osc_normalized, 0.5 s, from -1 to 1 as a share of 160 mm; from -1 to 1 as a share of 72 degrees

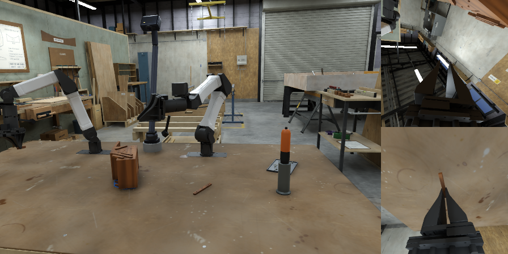R 268 -565 87, 15 5 -99, -16 99 2, 5. L 322 68 229, 62 -79 0, 78 61 -15, 21. Camera 1331 450 419, -96 -17 -21, -17 99 -3

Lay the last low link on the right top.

[0.043, 0.696, 0.260, 0.152, -0.104, -0.206, 1.00, -0.218, -0.085, 0.282, 0.083, -0.588, -0.112, 0.45]
